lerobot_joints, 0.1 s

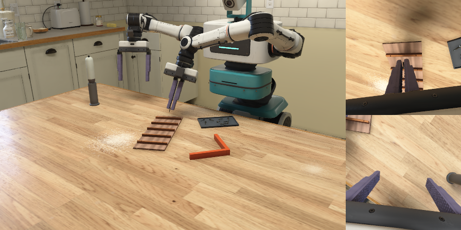R joints 136 73 -121 116 -76 83 13, 424 -328 889, 21 11 -97, 46 -89 0, 117. L joints 111 4 -106 98 -97 71 -56, 477 -62 821, 42 -6 -90, -41 88 -25, 6. Torso joints 205. Base. Camera 1455 799 1275, -71 -62 -35, -65 76 -3
{"right_j1.pos": 136.2, "right_j2.pos": 73.1, "right_j3.pos": -121.1, "right_j4.pos": 116.0, "right_j5.pos": -76.1, "right_j6.pos": 83.4, "right_j7.pos": 13.2, "right_grip.pos": 92, "left_j1.pos": 110.8, "left_j2.pos": 4.0, "left_j3.pos": -106.3, "left_j4.pos": 98.3, "left_j5.pos": -96.7, "left_j6.pos": 71.0, "left_j7.pos": -55.5, "left_grip.pos": 5, "t1.pos": 205.0, "forward.pos": 0.0, "left.pos": 0.0, "turn_left.pos": 0.0}

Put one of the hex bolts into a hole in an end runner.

{"right_j1.pos": 136.2, "right_j2.pos": 73.2, "right_j3.pos": -121.1, "right_j4.pos": 116.0, "right_j5.pos": -76.0, "right_j6.pos": 83.4, "right_j7.pos": 13.1, "right_grip.pos": 92, "left_j1.pos": 111.7, "left_j2.pos": -7.4, "left_j3.pos": -109.0, "left_j4.pos": 90.3, "left_j5.pos": -98.4, "left_j6.pos": 75.5, "left_j7.pos": -62.0, "left_grip.pos": 4, "t1.pos": 205.0, "forward.pos": -0.3, "left.pos": 0.0, "turn_left.pos": 0.0}
